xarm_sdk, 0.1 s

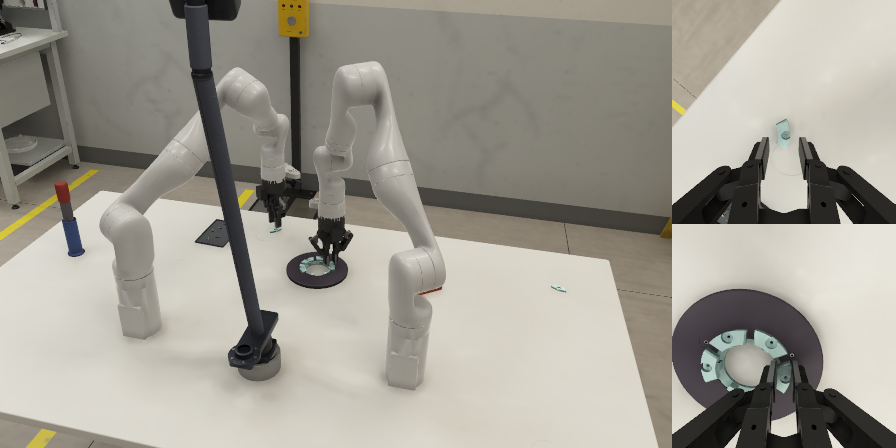R 444 -57 37, 0 1 -100, 56 -83 0, 15. L 601 166 48, 0 0 -100, -68 -73 0, 34. Camera -1001 -411 991, 85 20 -49, 24 -97 2
right.set_servo_cartesian([443.6, -57.2, 37.5, -179.8, -0.4, 34.1])
right.set_gripper_position(150)
left.set_servo_cartesian([601.4, 165.7, 48.0, 179.8, -0.1, -42.7])
left.set_gripper_position(336)

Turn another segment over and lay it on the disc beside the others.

right.set_servo_cartesian([443.6, -57.1, 37.4, -179.8, -0.4, 34.1])
right.set_gripper_position(95)
left.set_servo_cartesian([601.7, 165.6, 48.2, 179.8, -0.1, -42.7])
